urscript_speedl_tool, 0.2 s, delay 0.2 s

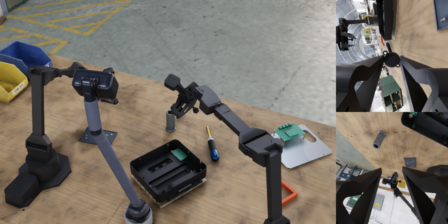R 15 1012 1284, -42 73 54, -54 28 -79, 37. L -254 1132 1487, 76 36 -55, -21 93 32, 27. Camera 1282, -1 63 78, 100 2 0

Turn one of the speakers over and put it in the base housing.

speedl(in_tool([0.000, -0.001, 0.020, 0.00, 0.01, 0.00]), a=5) # right
rq_move(111) # right
speedl(in_tool([-0.028, -0.105, 0.193, 0.59, -0.01, 0.14]), a=5) # left
rq_move(160) # left
